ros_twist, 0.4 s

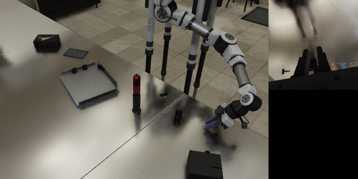R 565 429 31, 21 -57 -79, 94 33 1, 18. Base. Camera 1361 536 856, -64 -42 -64, -55 84 0

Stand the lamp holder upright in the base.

twist: {linear: {x: -0.005, y: -0.011, z: -0.018}, angular: {x: 0.04, y: -0.18, z: 0.00}}
gripper: {position: 0.018}
cmd_vel: {linear: {x: 0.000, y: 0.000}, angular: {z: 0.000}}
